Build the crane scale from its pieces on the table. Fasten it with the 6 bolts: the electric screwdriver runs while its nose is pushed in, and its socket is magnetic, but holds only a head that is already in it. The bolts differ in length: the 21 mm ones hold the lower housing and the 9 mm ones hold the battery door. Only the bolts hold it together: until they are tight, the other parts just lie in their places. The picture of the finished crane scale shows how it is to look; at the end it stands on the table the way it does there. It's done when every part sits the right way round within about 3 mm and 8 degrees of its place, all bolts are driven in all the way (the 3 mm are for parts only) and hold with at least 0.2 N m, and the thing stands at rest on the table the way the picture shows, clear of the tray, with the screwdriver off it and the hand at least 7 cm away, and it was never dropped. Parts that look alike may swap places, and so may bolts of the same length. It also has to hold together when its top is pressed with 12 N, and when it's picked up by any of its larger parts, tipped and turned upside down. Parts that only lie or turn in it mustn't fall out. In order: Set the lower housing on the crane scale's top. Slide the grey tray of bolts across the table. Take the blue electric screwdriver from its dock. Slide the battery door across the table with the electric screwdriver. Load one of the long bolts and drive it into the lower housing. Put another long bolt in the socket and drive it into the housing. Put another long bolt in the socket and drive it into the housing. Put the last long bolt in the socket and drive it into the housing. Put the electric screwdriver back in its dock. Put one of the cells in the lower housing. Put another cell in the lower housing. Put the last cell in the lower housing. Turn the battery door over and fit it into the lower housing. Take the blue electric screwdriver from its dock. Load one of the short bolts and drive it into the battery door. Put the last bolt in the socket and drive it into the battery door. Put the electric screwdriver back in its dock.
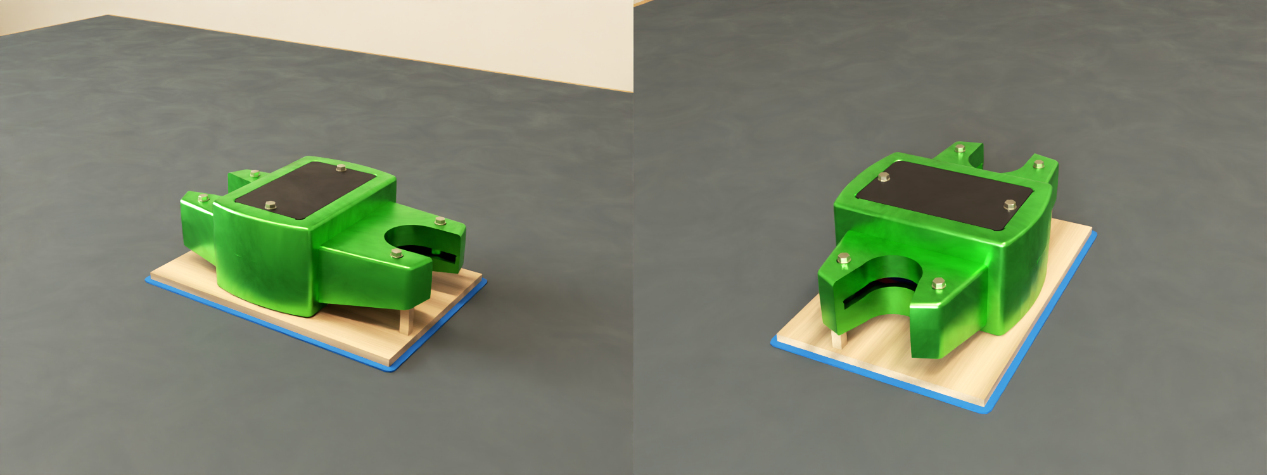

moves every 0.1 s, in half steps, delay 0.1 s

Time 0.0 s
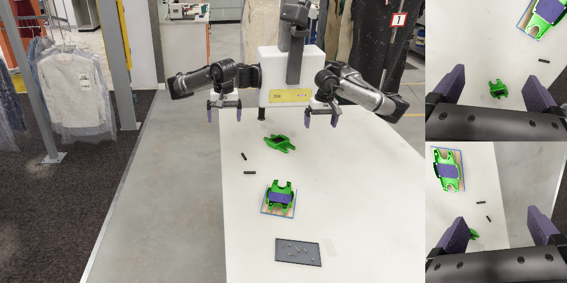C531 R507632513498600499400498501094e464620572 L603650530500600500400500500094e676638541

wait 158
B500501496
B500503489
B500506479
B500509469
B500512460
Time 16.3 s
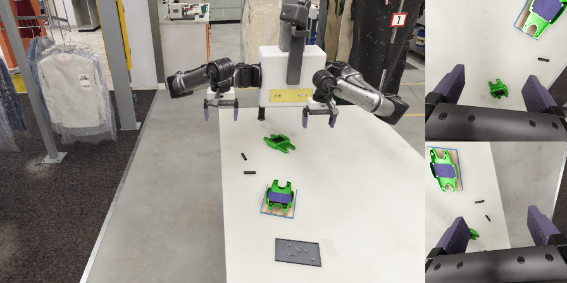C531 R503632516498600499400498505094e463620576 L599650529500600500400500504094e674638538

B499515452
B498518444
B498520437
B497522431
B495523426
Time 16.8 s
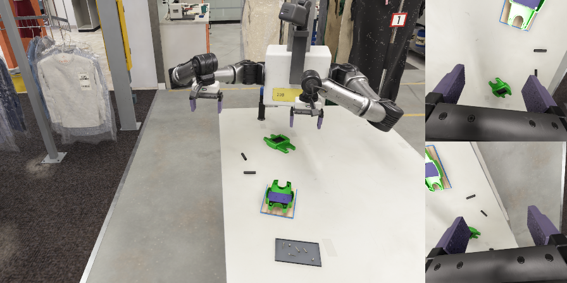C531 R489632537498600499403499525094e461620601 L586650531500600500403500524094e662638525

B493525421
B491526418
B489526417
B488525416
B487525416
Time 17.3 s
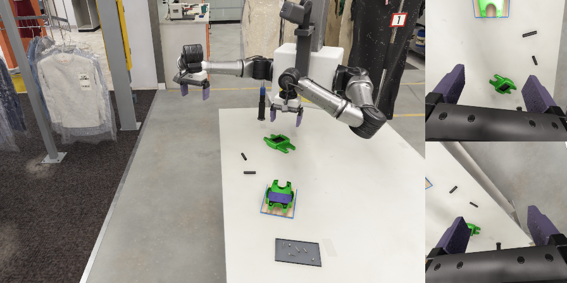C531 R478632575498600500415499552094e469620643 L569650541500600500414500551094e640638514

B486523418
B485521421
B484519425
B484516430
B486514436
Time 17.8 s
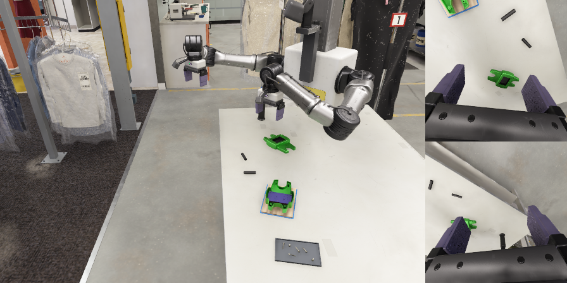C531 R478632618498600500433499574094e490620686 L556650559500600500432500573094e616638512

B487512442
B488509450
B490507458
B493506468
B494504477
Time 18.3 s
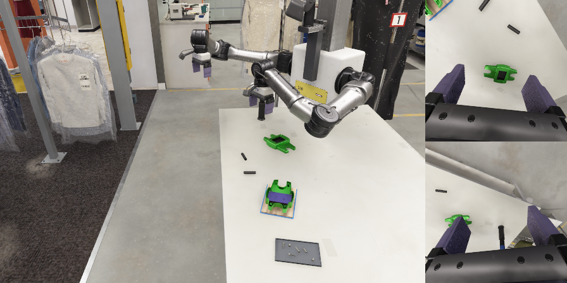C531 R485632648498600501448498586094e511620713 L550650575500600500447500585094e599638518

B496502487
hold
hold
hold
hold
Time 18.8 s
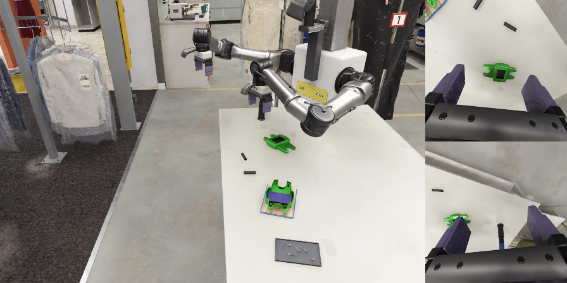C531 R486632652498600501451499587094e516620719 L549650578500600499450500587094e596638520

hold
hold
hold
hold
hold
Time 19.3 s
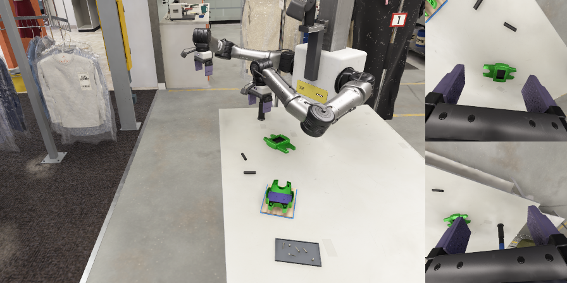C531 R486632652499600501451498587094e516620719 L549650578500600500450500587094e596638520

hold
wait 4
L508510510500520500500e504486494
L520524524500548498500e510466488
L530530530500566496500e512452486
Re500500500 L530530532502570496500e510446490
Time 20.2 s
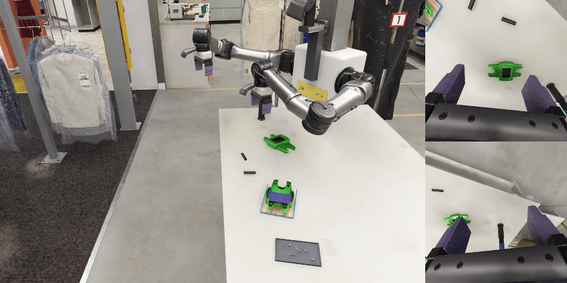C531 R486632652499600501451499587094e516620719 L552653581501600499470501596094e596635518

L530536532502570496500e506450494
Re500504496 L532532532500570496500e500468502
L530530532500572498500
L530536532500570496500
L530530532500570496500
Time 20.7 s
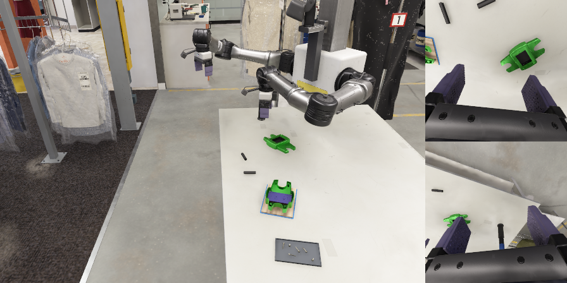C531 R486632652499600501451498587094e516621719 L560662589503600498535501594094e597626518

L530534530498570496500
L528532530498570498500
L528532532498570498500
L528534532498570498500
L528534532498570498500
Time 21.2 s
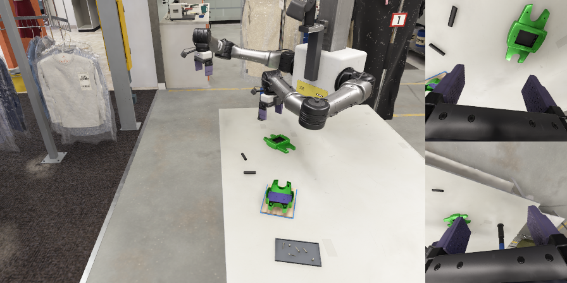C531 R486632652499600501451498587094e516620719 L568671598503600494584501554094e592632522

L528534532498570500500e482512522
L528534532496570500500
L528532530496570500500
L528532530496570500500
L528532532498570500500
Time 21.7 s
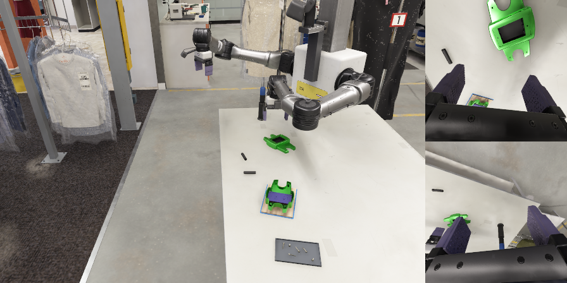C531 R486632652499600501451498587094e516621719 L575680606498600490600501492094e587636529

L528534532498568500500
L528534534498570502500
L528532534498570502500
L526532534498570502500
L526532532498568502500
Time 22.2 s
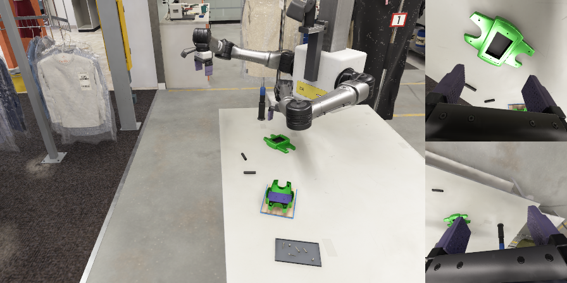C531 R486632652499600501451498587094e516621719 L583689615491599491575501434094e582640536

L520524522498550502500
hold
L500502502500504500500
hold
L500500500
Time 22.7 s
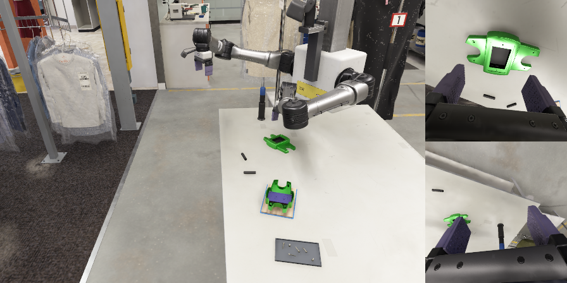C531 R486632652499600501451499587094e516621719 L586693618487599493553501415094e580642541

hold
hold
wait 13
L500502500
L496518494502500496500
L492538488506500492500
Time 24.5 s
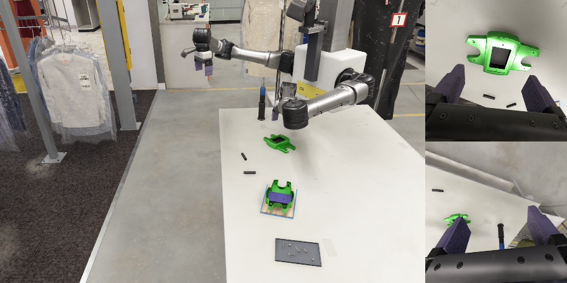C531 R486632652499600501451498587094e516621719 L586693618487599493553501415094e580642541

L490550484508498488500
L490554484508498488500
L492554484506500490500
L492552488506500492500
L494544492504500494500
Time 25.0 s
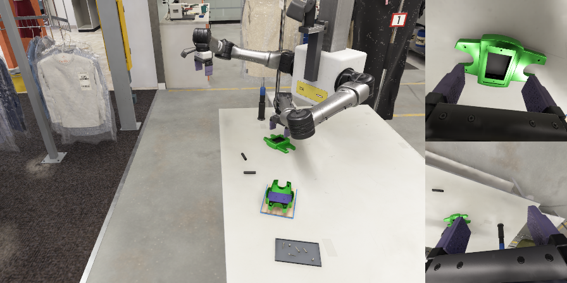C531 R486632652499600501451499587094e516621719 L583705615497600499554501416094e586651534

L498536496
L500532498
L500530500
L500518500
hold
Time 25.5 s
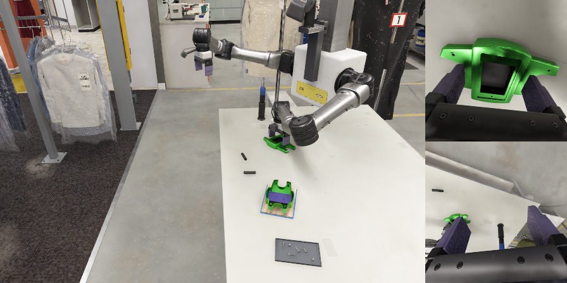C531 R486632652499600501451498587094e516621719 L583715614499600501554501416094e588657533

hold
hold
hold
L500500500500500500492
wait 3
L500500500500500500492
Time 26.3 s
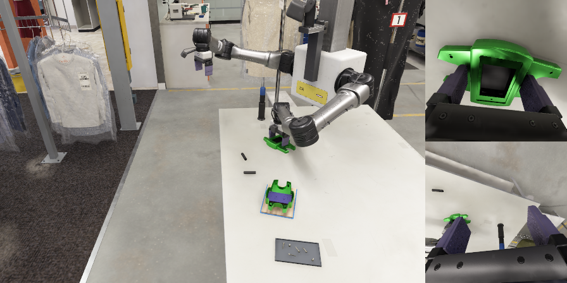C531 R486632652499600501451498587094e516621719 L583716614499600501554501416086e589657533

hold
L500500500500500500492
hold
L500500500500500500492
hold
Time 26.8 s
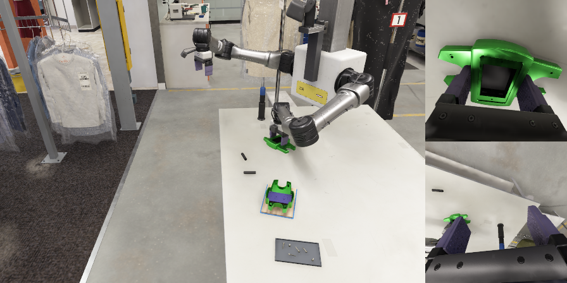C531 R486632652499600501451498587094e516621719 L583716614499600501554501416073e589657533

L502500500500500500492
hold
hold
L500500500
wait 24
L500498500
L500474496
L498446490500498500500
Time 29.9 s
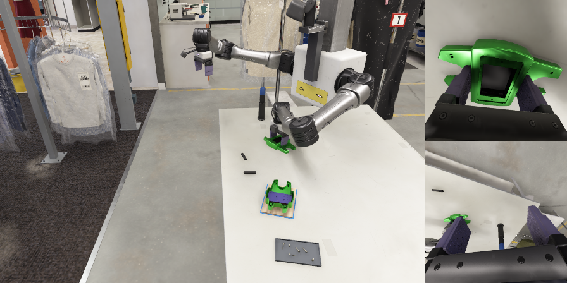C531 R486632652499600501451498587094e516621719 L583715614499600501554501416073e589657533

L494428474500490500500
L490430458500480500500
L487452434500466500500
L483476416500452498500
L479490404500444498500
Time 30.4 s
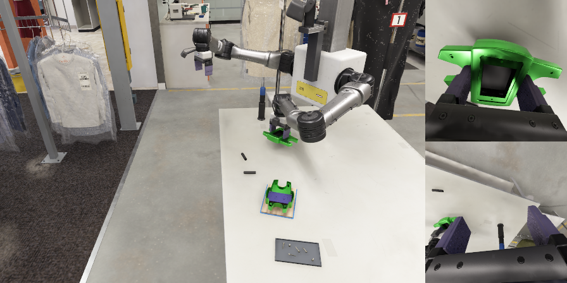C531 R486632652498600501451498587094e516621719 L580700602499600501569501428073e593647524

L479494402500442500500
L477496402500444500500
L477496402498444500500
L479494402498442500500
L479494404500442500500
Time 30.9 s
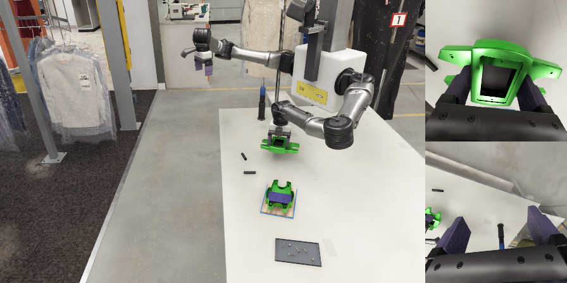C531 R486632652499600501451499587094e516621719 L575699577499600500596501472073e613645507

L479494404500444500500e564484467
L481494402498444500500
L481492402498442500500
L481494402500442500500
L479494402500444502500
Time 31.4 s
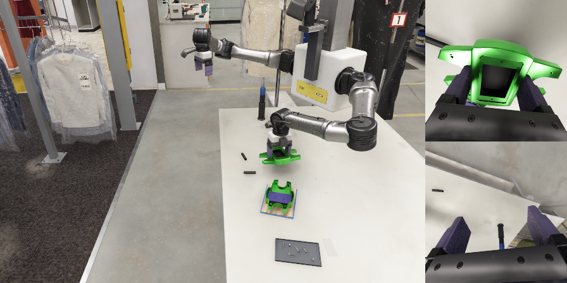C531 R486632652498600501451498587094e516620719 L569698551500600500597500524073e629642498

L479494402498444500500
L481494402498442500500
L481494402500442500500
L483494402500442500500
L485494402500442500500e516490494
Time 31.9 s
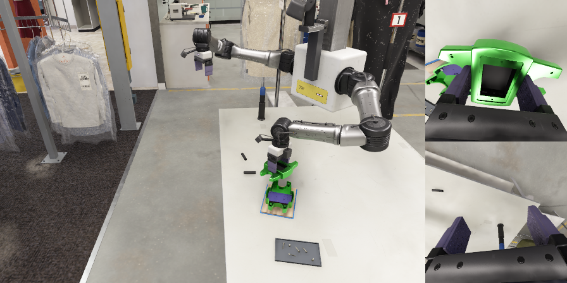C531 R486632652499600501451499587094e516620719 L564697525500600500572500570073e639641495

L485494402498442500500
L483494404498444500500
L487506428500458500500
L492522458500474502500
L498520484
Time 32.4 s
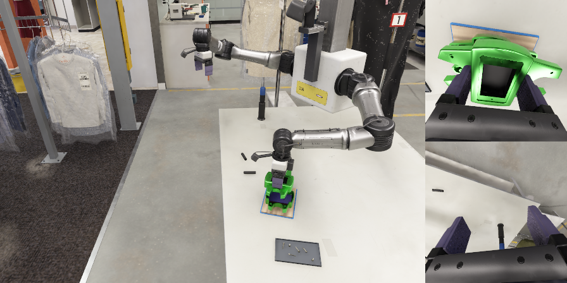C531 R486632652498600501451499587094e516621719 L560697502500600500533500594073e641640494

L500508496498496500500
hold
hold
hold
hold
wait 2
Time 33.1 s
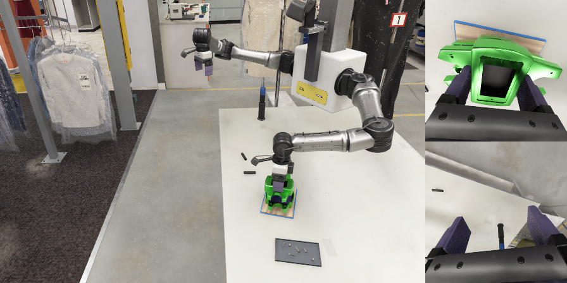C531 R486632652499600501451498587094e516621719 L560699501500600499529501596073e641641494

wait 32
L502504498
L504514494500502500500
L506522492500502498500
L506522492
L504520494
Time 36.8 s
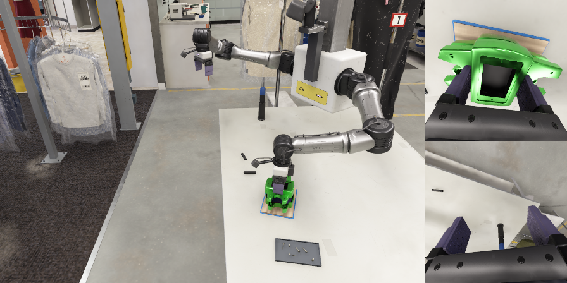C531 R486632652499600501451498587094e516621719 L561702500500600499530501595073e642642494

L502516498
L500512500
hold
hold
hold
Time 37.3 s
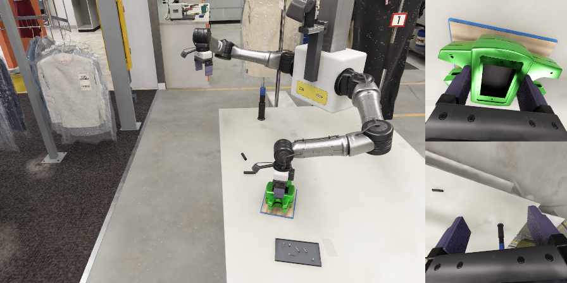C531 R486632652499600501451498587094e516621719 L562706500500600499530501595073e642644495

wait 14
L500500500
L500506500
L500510500
L500510500
L500498500
